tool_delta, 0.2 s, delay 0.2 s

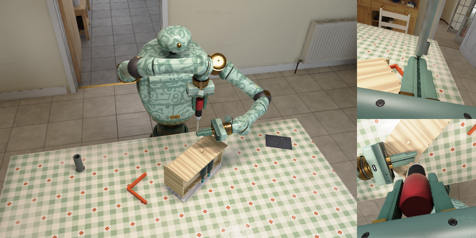R 100 868 1050, 0 100 -1, -98 0 -19, 36. L 108 1034 1053, -98 7 -18, -18 0 98, 2. Base. Camera 1318, 1 67 74, 100 -1 0

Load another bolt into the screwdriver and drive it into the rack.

R499500502500500500464 L508501499500501500498 B500500500
